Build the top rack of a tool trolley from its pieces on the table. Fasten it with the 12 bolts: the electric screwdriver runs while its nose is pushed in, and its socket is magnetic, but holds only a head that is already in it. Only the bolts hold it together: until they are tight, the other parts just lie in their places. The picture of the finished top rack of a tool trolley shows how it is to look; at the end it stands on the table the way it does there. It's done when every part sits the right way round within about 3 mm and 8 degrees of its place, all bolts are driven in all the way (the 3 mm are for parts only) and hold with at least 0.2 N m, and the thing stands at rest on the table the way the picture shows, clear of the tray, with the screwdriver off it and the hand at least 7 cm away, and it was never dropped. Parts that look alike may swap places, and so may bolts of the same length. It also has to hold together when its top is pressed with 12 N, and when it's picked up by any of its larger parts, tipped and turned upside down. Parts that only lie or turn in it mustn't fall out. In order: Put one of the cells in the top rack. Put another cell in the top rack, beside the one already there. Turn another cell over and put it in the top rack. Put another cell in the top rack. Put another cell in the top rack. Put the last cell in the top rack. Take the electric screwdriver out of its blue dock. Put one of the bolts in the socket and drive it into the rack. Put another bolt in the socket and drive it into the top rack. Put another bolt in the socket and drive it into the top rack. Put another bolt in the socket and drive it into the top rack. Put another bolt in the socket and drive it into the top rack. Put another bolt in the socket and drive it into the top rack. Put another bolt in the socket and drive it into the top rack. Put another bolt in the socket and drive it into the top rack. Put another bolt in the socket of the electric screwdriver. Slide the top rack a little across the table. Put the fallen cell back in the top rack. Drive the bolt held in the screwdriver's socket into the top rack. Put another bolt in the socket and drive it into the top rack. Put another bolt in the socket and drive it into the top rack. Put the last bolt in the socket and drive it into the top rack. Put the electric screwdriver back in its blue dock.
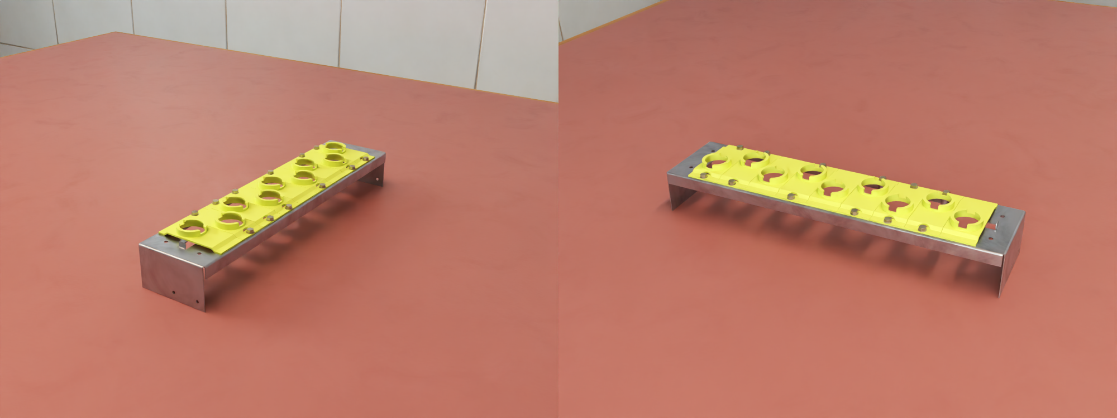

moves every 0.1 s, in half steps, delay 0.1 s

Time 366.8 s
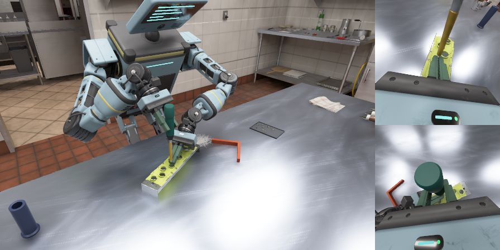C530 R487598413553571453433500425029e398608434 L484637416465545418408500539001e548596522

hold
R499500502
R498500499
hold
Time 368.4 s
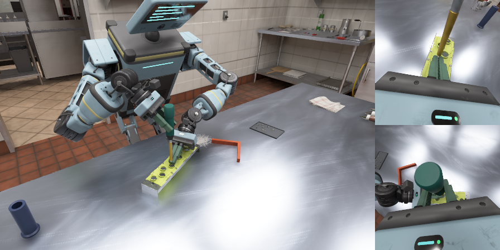C530 R487598415569570485479500402029e390608433 L484637416465545418408500539001e548596522

R501500503500466500500
R501498503500466500500
R499498502500466500500
R499500502499464497500
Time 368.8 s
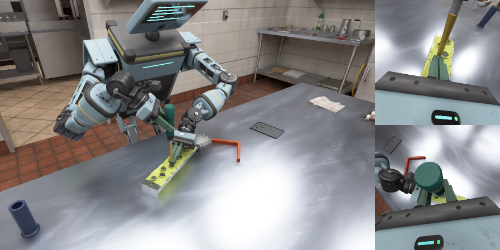C530 R487599416571571504505500400029e390607433 L484637416465545418408500539002e548596522

R499502502498464499500
R501502503498466499500
R501504503500466500500
R499504502500464500500
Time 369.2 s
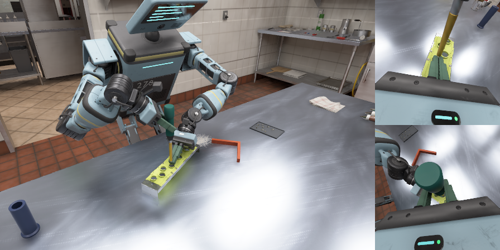C530 R487599417567570523532500405029e394605432 L484637416465545418408500539001e548596522

R499502502500464500500
R499502502498468499500
R499502502498480499500
hold
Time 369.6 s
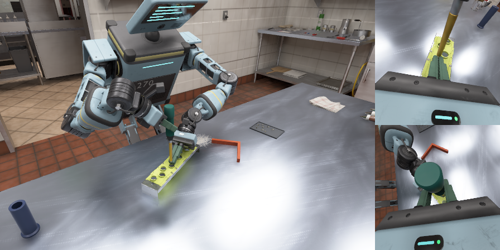C530 R487599417559570540556500417029e400602431 L484637416465545418408500539001e548596522

R501500498500504500500
R502500497500510500500
R502500497500512500500
R501500498498510499500
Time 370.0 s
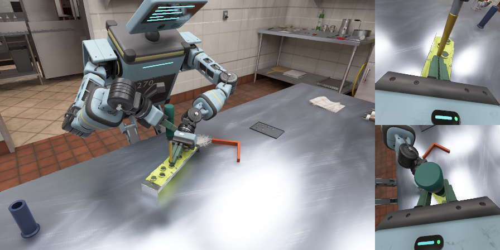C530 R487599417559570540556500417029e400602431 L484637416465545418408500539001e548596522

R501500498498506499500
hold
L500508500
hold
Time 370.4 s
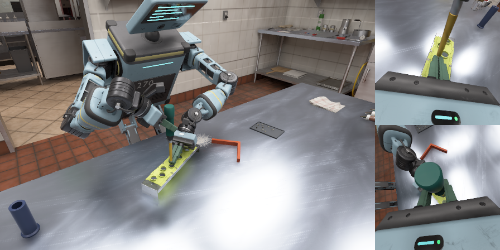C530 R487599417561570537552500414029e399602431 L484637416465545418408500539001e548596522

hold
hold
Re521522509
hold
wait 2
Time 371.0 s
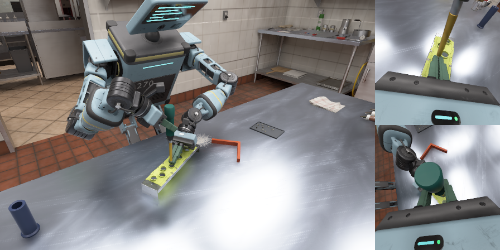C530 R487599417561570537552500414029e402605432 L484637416465545418408500539001e548596522

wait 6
L500506500
L500502500
hold
L500502500501500498514
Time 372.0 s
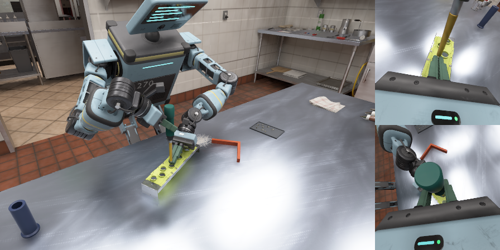C530 R487599417561570537552500414029e402605432 L484637416465546418408500539002e548596522

L500502500500500500507
hold
hold
hold
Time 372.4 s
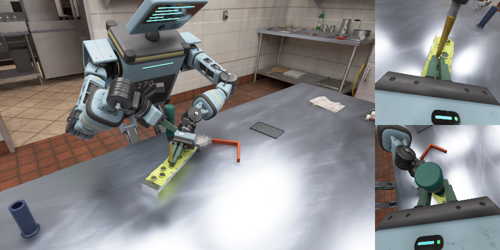C530 R487599417561570537552500414029e401605432 L485637416465545418408500539007e548595522

R499496502
R497492501
R497486498500502500500
R496484495500504500500
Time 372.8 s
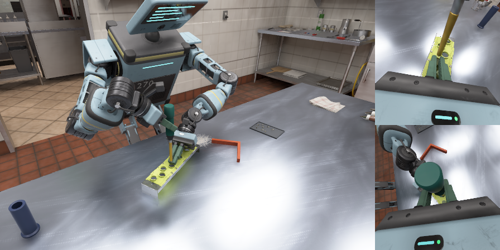C530 R487598417561570537552500414029e401605432 L485637416465545418408500539007e548596522

R488486492501516503500 L499504502
R477490492499532504500 L499506502
R468496493498546503500
R463502494499554502500 L499508502
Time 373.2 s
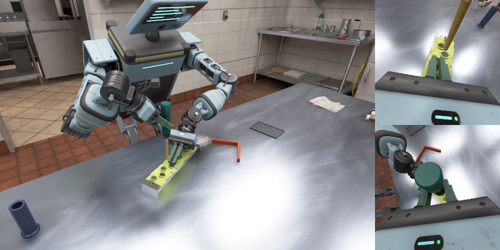C530 R483595415565572525536500407029e398605431 L485637416465545418408500539007e548596522

R465506496501552498500
R469510496501546496500
R479518496501530496500
R489522498501514498500
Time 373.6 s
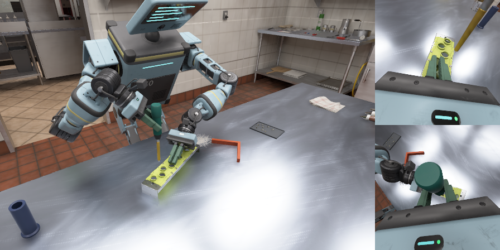C530 R476597415571571499499500400029e384609435 L485637416465545418408500539007e548596522

R498520499501506498500
R500514500
R500508500
hold
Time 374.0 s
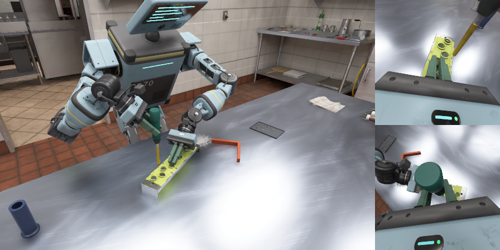C530 R475602414571570497495500400029e381612437 L485637416465545418408500539007e548596522

hold
hold
hold
hold
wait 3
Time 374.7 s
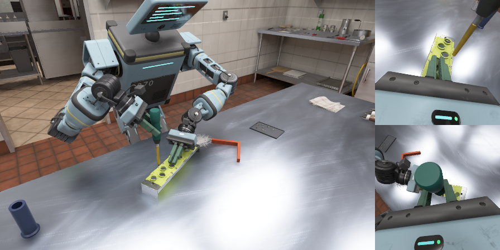C530 R476602414571570497495500400029e381612437 L485637416465545418408500539007e548596522

hold
hold
hold
hold
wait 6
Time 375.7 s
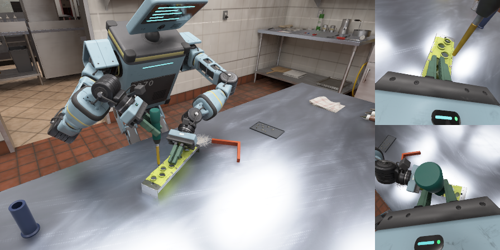C530 R476602414571570497495500400029e381612437 L485637416465545418408500539007e548596522

hold
hold
hold
hold
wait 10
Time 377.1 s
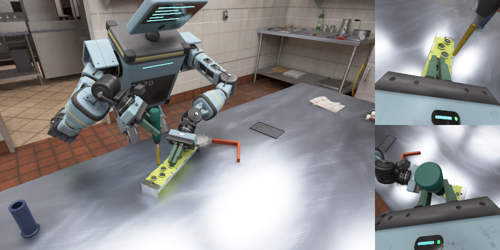C530 R476602414571570497495500400029e381612437 L485637416465545418408500539007e548596522

hold
R498500499
R497504498
R497508498
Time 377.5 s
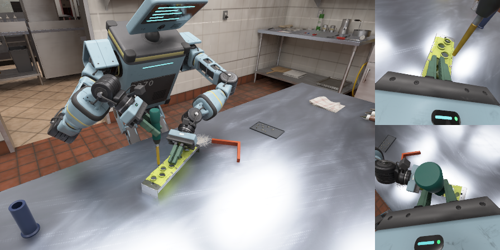C530 R475602414571570497495500400029e381612437 L485637416465545418408500539007e548596522

R499510497
R499508497
hold
hold
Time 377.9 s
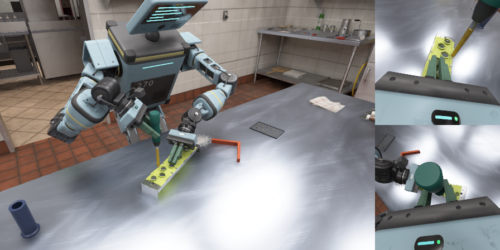C530 R475604414571570497495500400029e380613438 L485637416465545418408500539007e548596522

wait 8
R500500500
R500502500
hold
hold
R501502498
hold
R502502501
